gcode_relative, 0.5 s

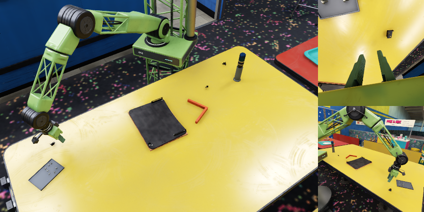R 957 -134 818, -23 5 -97, -7 -100 -4, 33. Base. Camera 1485 717 1971, -60 -31 -73, -42 90 -3

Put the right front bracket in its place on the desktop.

G91 G1 X9.2 Y-49.0 Z-21.0 A-1.4 B4.0 C-9.2 S33.0
